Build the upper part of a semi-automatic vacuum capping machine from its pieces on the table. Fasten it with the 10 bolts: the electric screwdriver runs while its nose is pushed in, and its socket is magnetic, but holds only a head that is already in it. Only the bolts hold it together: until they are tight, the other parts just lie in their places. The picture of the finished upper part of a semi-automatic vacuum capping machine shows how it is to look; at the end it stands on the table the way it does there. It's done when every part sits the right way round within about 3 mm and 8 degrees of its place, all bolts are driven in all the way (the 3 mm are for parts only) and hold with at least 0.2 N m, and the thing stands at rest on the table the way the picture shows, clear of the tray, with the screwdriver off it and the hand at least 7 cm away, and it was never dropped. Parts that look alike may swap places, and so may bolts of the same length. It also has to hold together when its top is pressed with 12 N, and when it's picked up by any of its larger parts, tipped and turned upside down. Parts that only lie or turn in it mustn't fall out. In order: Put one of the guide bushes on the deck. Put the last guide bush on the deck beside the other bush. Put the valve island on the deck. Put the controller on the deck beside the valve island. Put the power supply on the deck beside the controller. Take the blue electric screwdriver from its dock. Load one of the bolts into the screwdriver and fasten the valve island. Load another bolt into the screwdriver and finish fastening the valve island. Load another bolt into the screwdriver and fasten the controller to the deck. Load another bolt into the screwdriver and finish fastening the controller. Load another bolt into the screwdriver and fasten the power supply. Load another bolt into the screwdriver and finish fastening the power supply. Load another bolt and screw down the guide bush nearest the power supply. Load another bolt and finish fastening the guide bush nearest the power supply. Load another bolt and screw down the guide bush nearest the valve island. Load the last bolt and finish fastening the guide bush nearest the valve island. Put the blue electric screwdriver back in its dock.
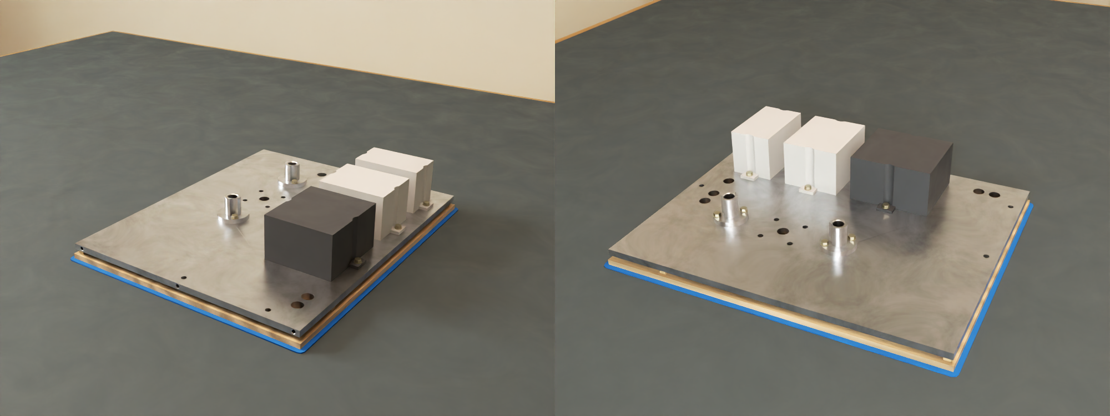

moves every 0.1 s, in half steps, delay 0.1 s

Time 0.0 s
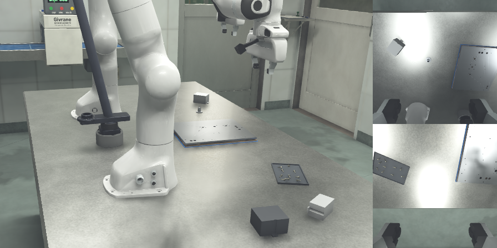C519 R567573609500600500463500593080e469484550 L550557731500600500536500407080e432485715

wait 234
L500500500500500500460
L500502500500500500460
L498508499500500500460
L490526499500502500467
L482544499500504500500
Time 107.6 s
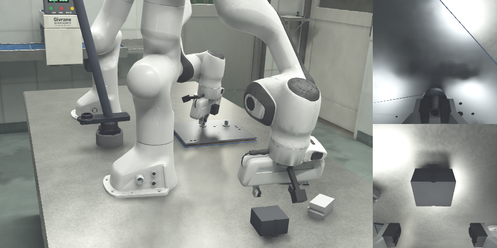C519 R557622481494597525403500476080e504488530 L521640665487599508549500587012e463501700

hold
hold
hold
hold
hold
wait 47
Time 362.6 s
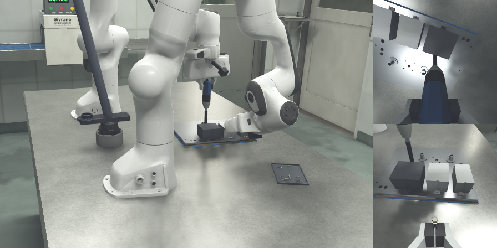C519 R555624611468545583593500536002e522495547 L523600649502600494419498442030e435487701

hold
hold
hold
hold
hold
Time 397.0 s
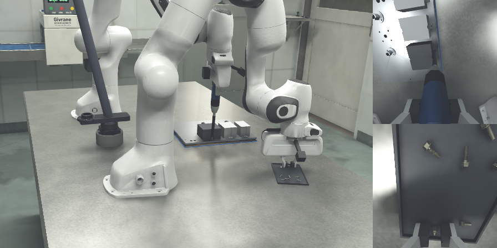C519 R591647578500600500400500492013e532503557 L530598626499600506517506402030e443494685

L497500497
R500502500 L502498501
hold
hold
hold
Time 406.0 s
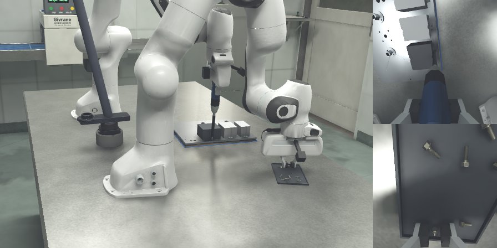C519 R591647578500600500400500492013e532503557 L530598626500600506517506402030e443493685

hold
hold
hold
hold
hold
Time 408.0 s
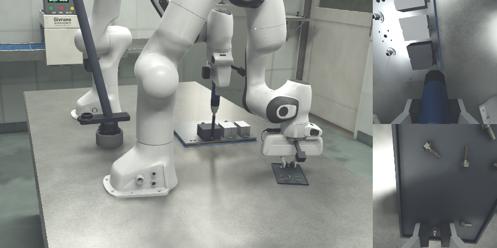C519 R591647578500600500400500492013e532503557 L530598626500600506517506402030e443493685

hold
R500498500 L498496499
R500492500
R500484500 L501496498
R500474500
R500470500 L500500500
R500478500
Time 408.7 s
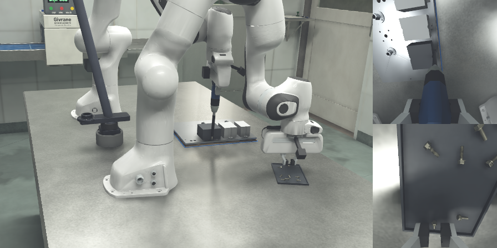C519 R591644578500600500400500492013e530501556 L530597626499600506517506402030e443493685

R499490498 L502500501
R500506500 L499500502
R500516500 L498500501
R500518500 L498500499
R500512500 L501500496
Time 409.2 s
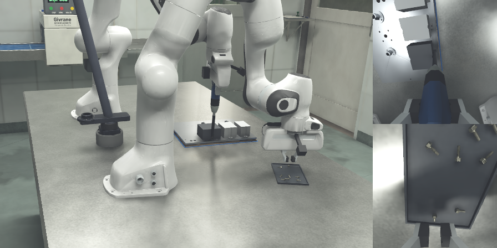C519 R591643578500600500400500492013e529500556 L530597626500600505517505402030e443493686

L502498499
R500502500 L501498504
L499498504
L496498499
L499498496
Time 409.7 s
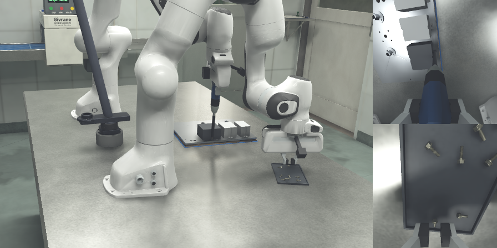C519 R591644578500600500400500492013e530501556 L530598627500600505517505402030e443493686

L505500497
L503500503
L496500507
L495498503
L499500498
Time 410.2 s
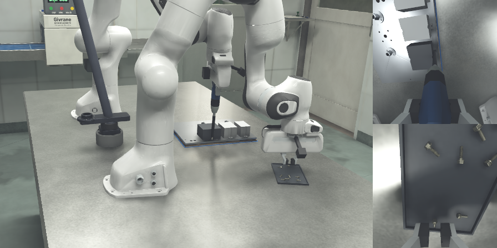C519 R591644578500600500400500492013e530501556 L530598627500600505517505402030e443493686

hold
hold
hold
hold
hold
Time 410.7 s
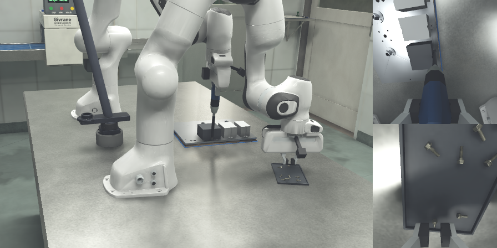C519 R591644578500600500400500492013e530501556 L530598626500600506517506402030e443493685

hold
hold
hold
hold
hold
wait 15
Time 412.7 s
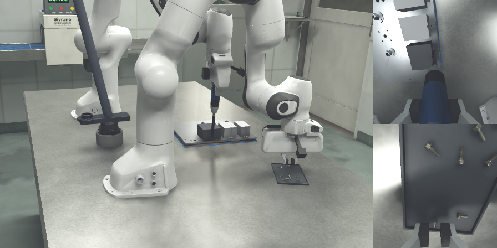C519 R591644578500600500400500492013e530501556 L530598626500600506517506402030e443493685

hold
hold
hold
hold
hold
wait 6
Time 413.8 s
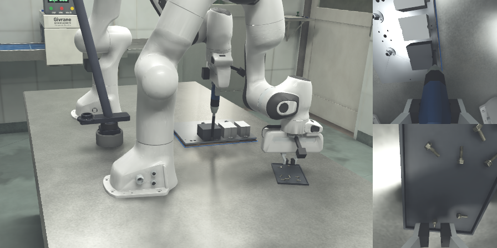C519 R591644578500600500400500492013e530501556 L530598626500600506517506402030e443493685

hold
hold
hold
hold
hold
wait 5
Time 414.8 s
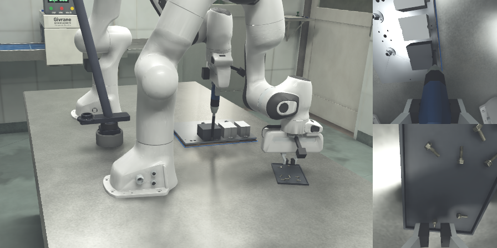C519 R591644578500600500400500492013e530501556 L530598626500600506517506402030e443493685

hold
hold
hold
hold
hold
hold
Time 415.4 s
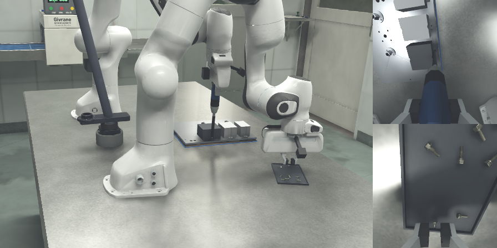C519 R591644578500600500400500492013e530501556 L530598626500600506517506402030e443493685

hold
hold
hold
hold
hold
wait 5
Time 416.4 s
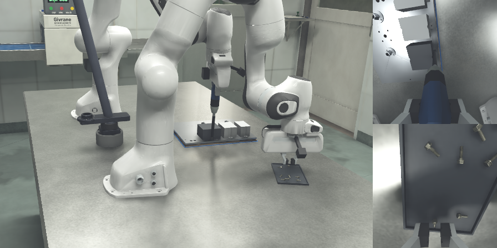C519 R591644578500600500400500492013e530501556 L530598626500600506517506402030e443493685

L500500500
R500502500 L500502500
R500504500 L500502500
R500506500 L500502500
R500506500 L500504500
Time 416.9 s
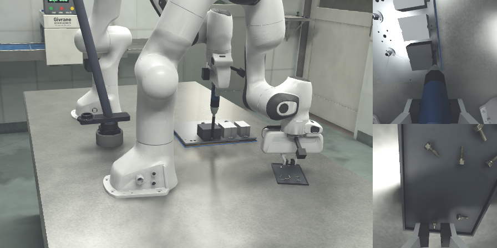C519 R591645578500600500400500492013e531501556 L530599626500600506517506402030e443494685

R500504500 L500504500
R500504500 L499504502
R502506501 L499508502
R500506500 L499510502
R500504500 L499510502
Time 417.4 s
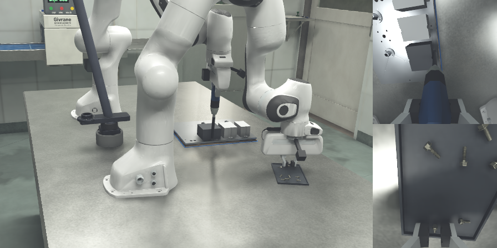C519 R591647578500600500400500492013e532502556 L530599626500600506517506402030e443494685

R500504500 L499510502
L499512502
R500502500
hold
hold
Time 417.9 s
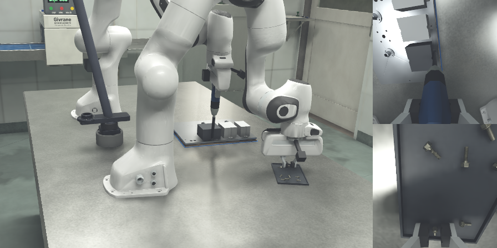C519 R591647578500600500400500492013e532503557 L530600626499600506517506402030e444494685

hold
R500502500
hold
hold
hold
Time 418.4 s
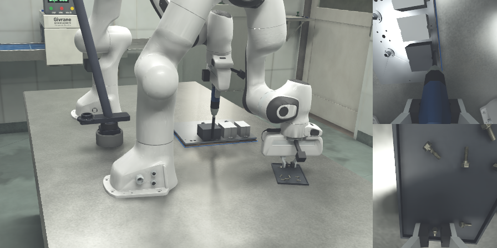C519 R591647578500600500400500492013e532503557 L530600626499600506517506402030e444494685

hold
L498510499
hold
hold
L499508502
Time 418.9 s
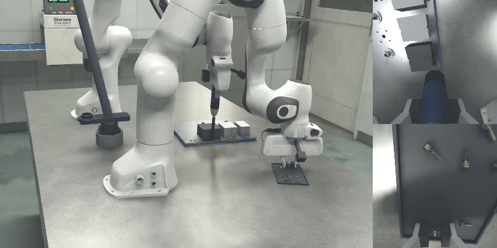C519 R591647578500600500400500492013e532503557 L530600626500600506517506402030e444494684

hold
hold
hold
hold
L499510502
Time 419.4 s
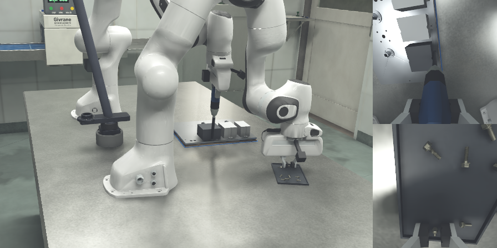C519 R591647578500600500400500492013e532503557 L530600626499600506517506402030e444494684

hold
hold
hold
hold
hold
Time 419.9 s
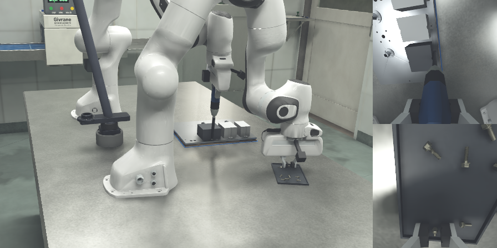C519 R591647578500600500400500492013e532503557 L530600626499600506517506402030e444494684

hold
hold
hold
hold
hold
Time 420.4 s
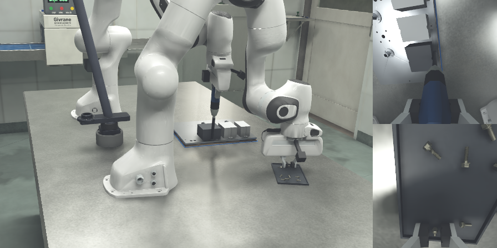C519 R591647578500600500400500492013e532503557 L530600626499600506517506402030e444494684

hold
hold
hold
hold
hold
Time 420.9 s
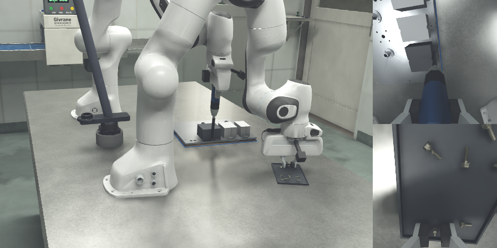C519 R591647578500600500400500492013e532503557 L530600626499600506517506402030e444494684

hold
L499508502
hold
hold
hold
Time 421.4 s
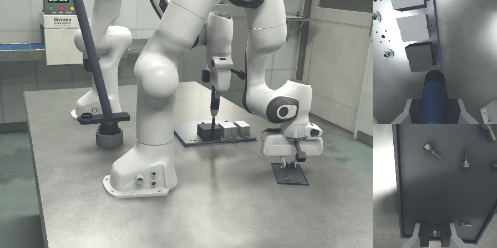C519 R591647578500600500400500492013e532503557 L530601626499600506517506402030e444494684

hold
L498508499
hold
hold
hold
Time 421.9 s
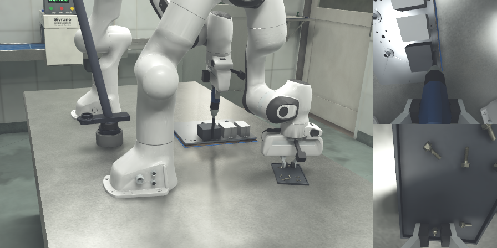C519 R591647578500600500400500492013e532503557 L530601626499600506517506402030e444494684

hold
hold
hold
hold
hold
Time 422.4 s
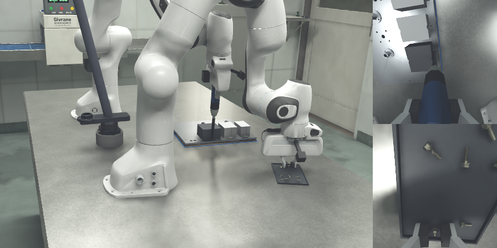C519 R591647578500600500400500492013e532503557 L530601626499600506517506402030e444494684

hold
hold
hold
hold
hold
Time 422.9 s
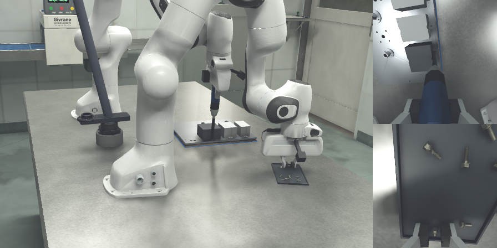C519 R591647578500600500400500492013e532503557 L530601626499600506517506402030e444494684

hold
hold
hold
hold
hold
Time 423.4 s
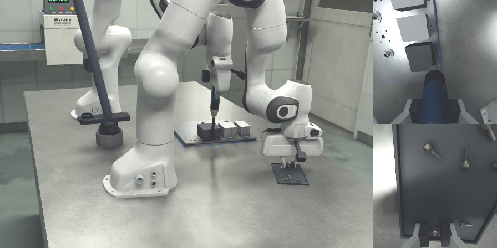C519 R591647578500600500400500492013e532503557 L530601626499600506517506402030e444494684

hold
hold
hold
hold
hold
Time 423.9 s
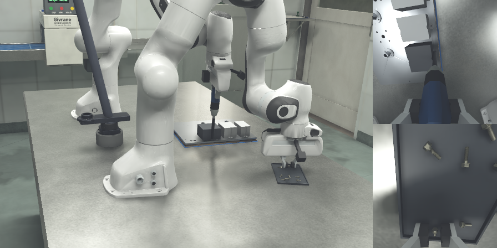C519 R591647578500600500400500492013e532503557 L530601626499600506517506402030e444494684

hold
hold
hold
hold
hold
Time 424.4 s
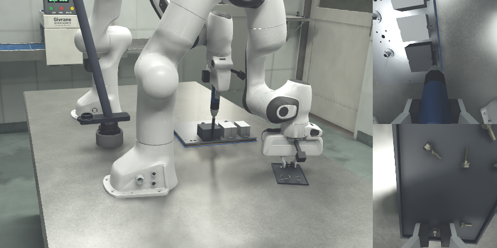C519 R591647578500600500400500492013e532503557 L530601626499600506517506402030e444494684

hold
hold
hold
hold
hold
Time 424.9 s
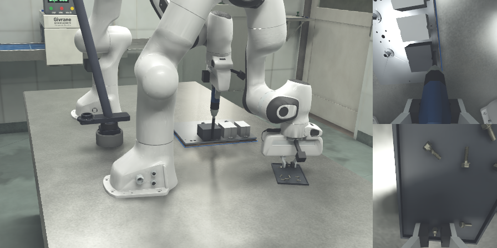C519 R591647578500600500400500492013e532503557 L530601626499600506517506402030e444494684

hold
hold
hold
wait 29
R500500500500498500497
hold
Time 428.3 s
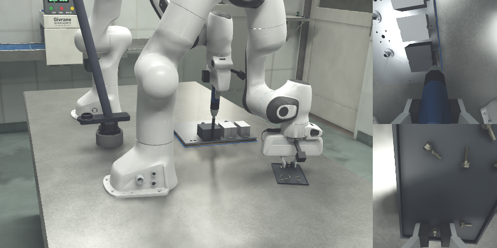C519 R591647578500600500400500492013e532503557 L530601626499600506517506402030e444494684

R500500500500500500497
R500500500500500500497
hold
hold
hold
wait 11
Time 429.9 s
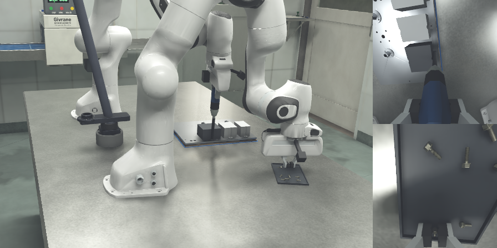C519 R591647578500600500400500492007e532503557 L530601626499600506517506402030e444494684

hold
hold
hold
hold
hold
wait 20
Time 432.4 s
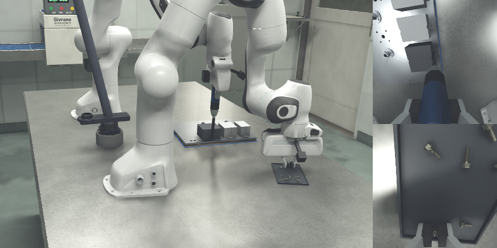C519 R591647578500600500400500492007e532503557 L530601626499600506517506402030e444494684

hold
hold
hold
hold
hold
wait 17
